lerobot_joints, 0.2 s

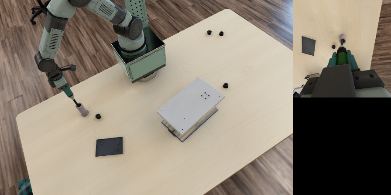R joints 66 28 -17 113 12 41 -3, 85 -459 245, 0 0 -100, -100 -6 0, 31. Camera 894 -322 1084, -53 18 -83, 49 86 -13
{"j1.pos": 65.5, "j2.pos": 27.7, "j3.pos": -16.7, "j4.pos": 112.6, "j5.pos": 11.6, "j6.pos": 41.4, "j7.pos": -2.8, "grip.pos": 33}

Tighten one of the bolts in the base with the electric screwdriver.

{"j1.pos": 60.2, "j2.pos": 22.2, "j3.pos": -18.5, "j4.pos": 112.4, "j5.pos": 9.3, "j6.pos": 47.0, "j7.pos": 3.8, "grip.pos": 0}
